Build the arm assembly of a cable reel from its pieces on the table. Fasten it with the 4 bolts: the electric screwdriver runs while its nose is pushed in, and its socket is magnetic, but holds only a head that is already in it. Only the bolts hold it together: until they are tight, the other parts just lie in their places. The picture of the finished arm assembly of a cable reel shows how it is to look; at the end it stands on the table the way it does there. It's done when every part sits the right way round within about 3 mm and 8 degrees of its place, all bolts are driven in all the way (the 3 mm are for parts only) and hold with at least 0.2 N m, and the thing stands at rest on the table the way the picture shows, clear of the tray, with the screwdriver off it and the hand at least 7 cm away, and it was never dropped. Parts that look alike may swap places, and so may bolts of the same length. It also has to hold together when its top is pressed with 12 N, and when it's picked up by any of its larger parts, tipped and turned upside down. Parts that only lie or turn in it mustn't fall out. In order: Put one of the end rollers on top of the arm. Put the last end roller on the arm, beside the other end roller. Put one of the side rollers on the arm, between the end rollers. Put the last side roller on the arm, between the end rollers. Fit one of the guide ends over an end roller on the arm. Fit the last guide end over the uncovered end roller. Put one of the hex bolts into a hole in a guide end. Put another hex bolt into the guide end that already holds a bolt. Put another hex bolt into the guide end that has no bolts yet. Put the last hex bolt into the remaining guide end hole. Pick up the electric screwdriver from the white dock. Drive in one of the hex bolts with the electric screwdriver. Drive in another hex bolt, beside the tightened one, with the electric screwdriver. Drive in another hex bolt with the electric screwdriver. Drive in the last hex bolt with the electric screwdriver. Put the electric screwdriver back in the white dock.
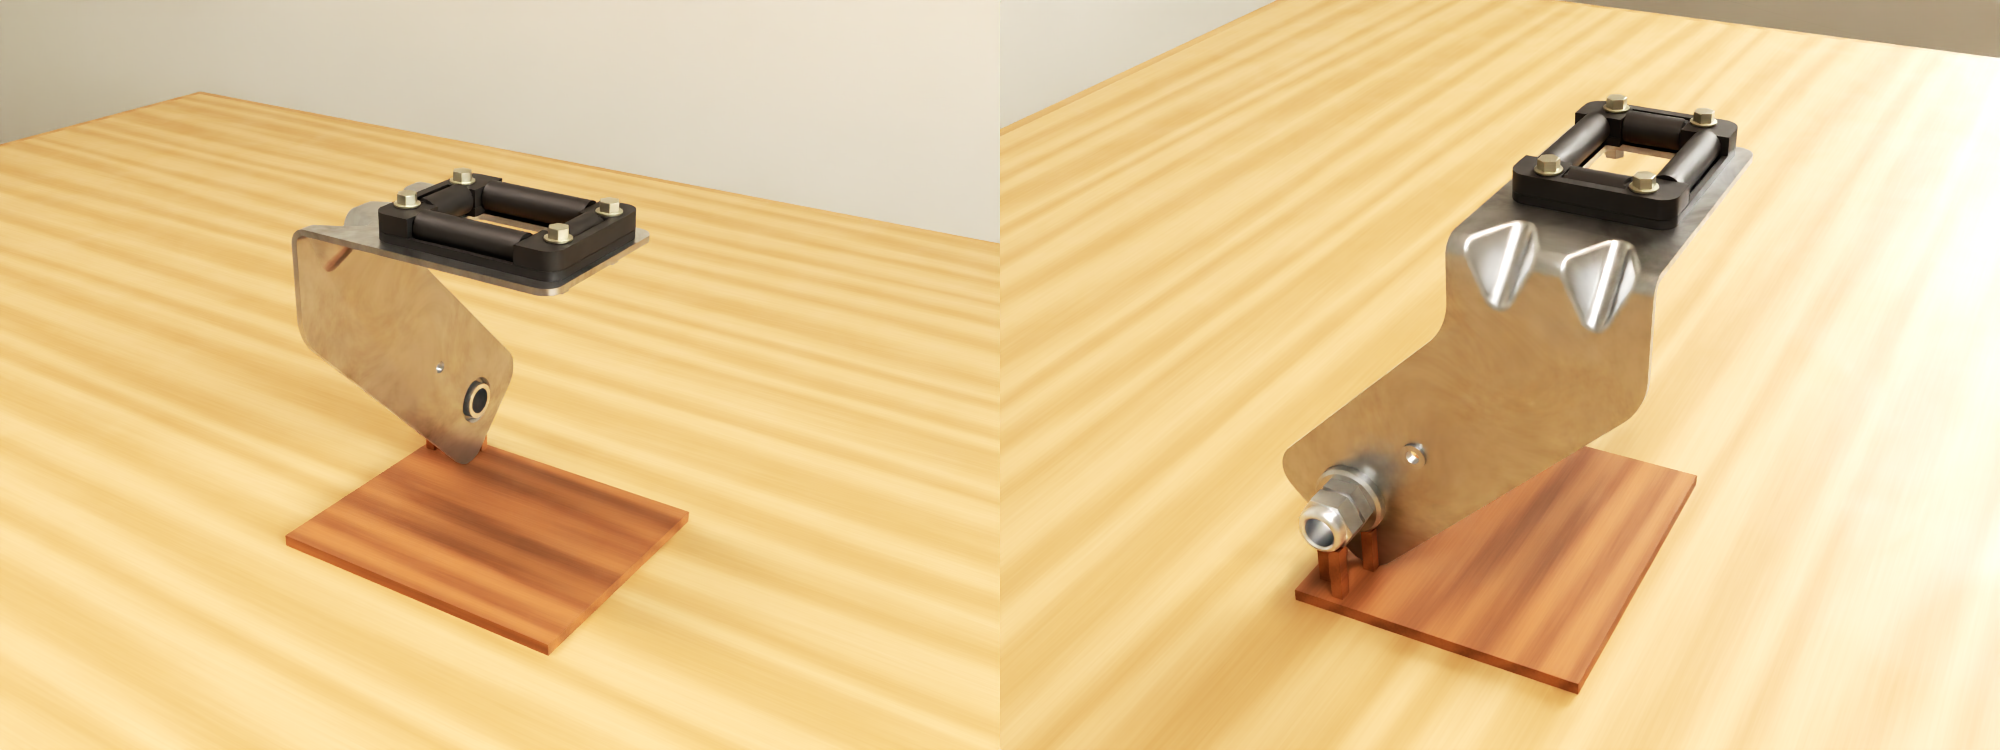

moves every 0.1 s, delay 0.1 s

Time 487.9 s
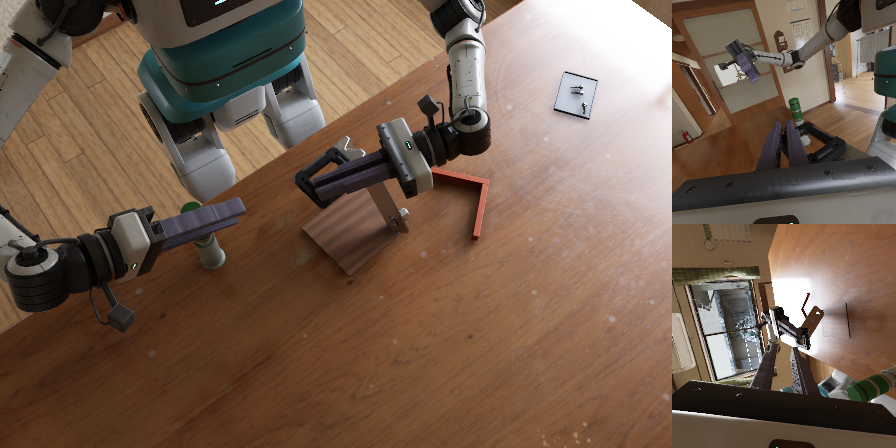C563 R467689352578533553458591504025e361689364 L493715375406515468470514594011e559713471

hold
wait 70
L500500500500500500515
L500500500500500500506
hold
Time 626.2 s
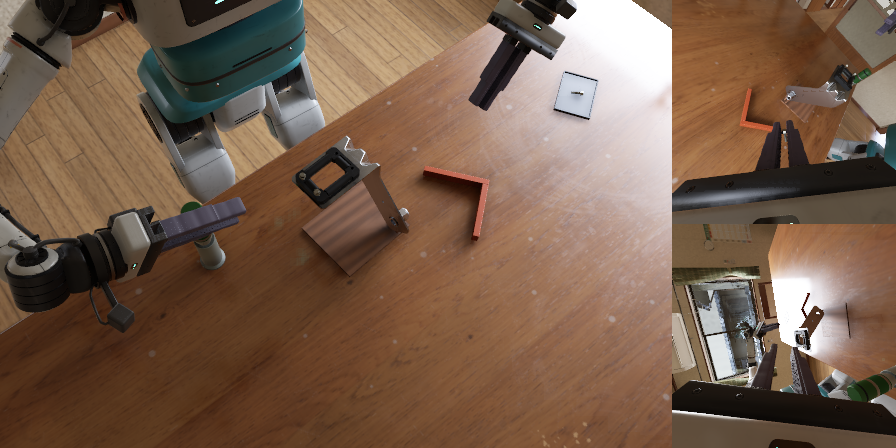C563 R467689352578533553458591504025e361689364 L563721423451567444416448511011e569671531

L460480474483510499500
L461479474482509499500
L461479475482508498500
L461480475482508497500
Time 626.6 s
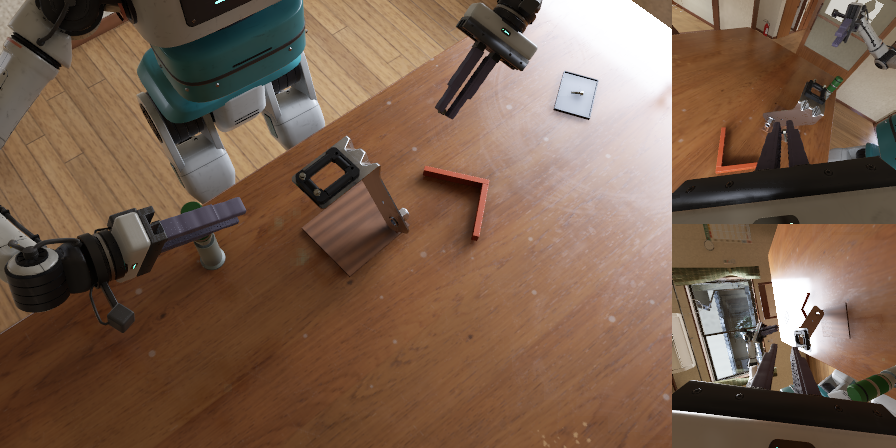C563 R467689352578533553458591504025e361689364 L545712411444552436418456536011e570673529

L461481474482507498500
L462484473481507498500
L461489473481506497500
L459495474481505497500e501526479
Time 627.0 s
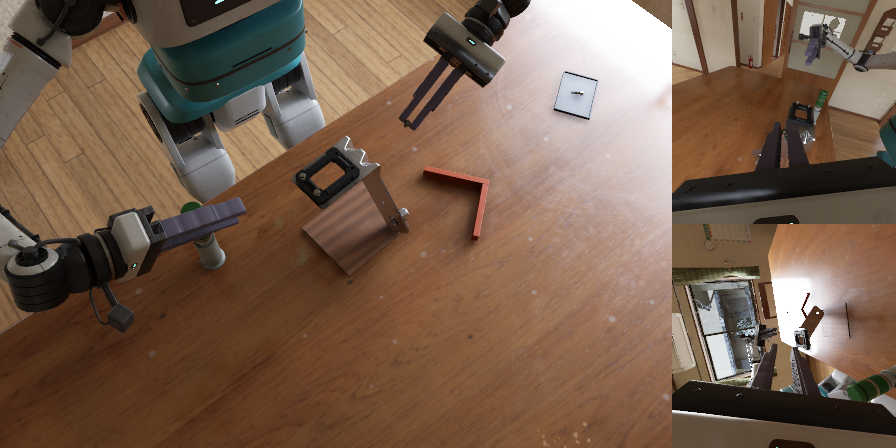C563 R467689352578533553458591504025e361689364 L528705400438536430421473555011e571681523

L460501476482504497500
L464506479484503497500
L472510484487502497500
L481511490491501498500
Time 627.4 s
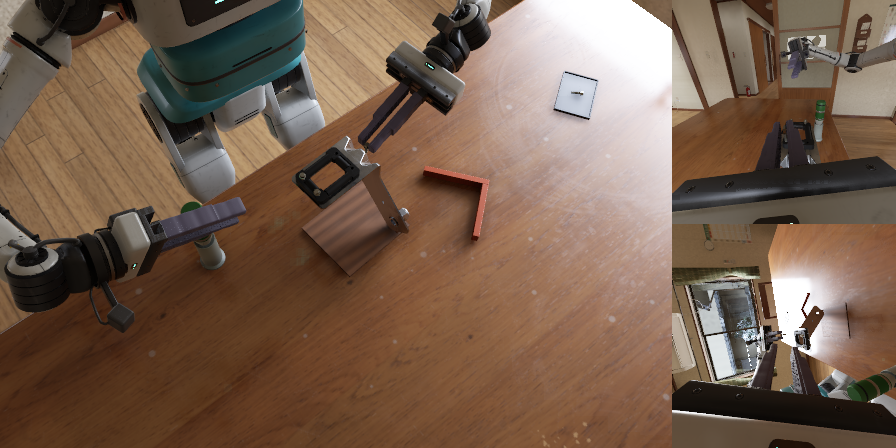C563 R467689352578533553458591504025e361689364 L513705390436522427424490564011e571694514

L490510494495500499500
L496507498
hold
L500501501
